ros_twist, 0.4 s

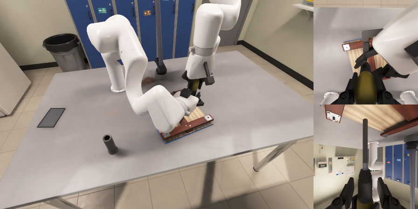R 480 28 217, -68 68 -26, -71 -71 0, 50. L 471 40 267, -1 -2 -100, 0 -100 2, 34. Camera 940 -231 658, -69 14 -71, 22 98 -2

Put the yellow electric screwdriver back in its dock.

right_twist: {linear: {x: -0.006, y: 0.006, z: -0.002}, angular: {x: 0.00, y: 0.01, z: 0.00}}
right_gripper: {position: 0.008}
left_twist: {linear: {x: 0.000, y: 0.000, z: 0.000}, angular: {x: 0.00, y: 0.00, z: 0.00}}
left_gripper: {position: 0.000}
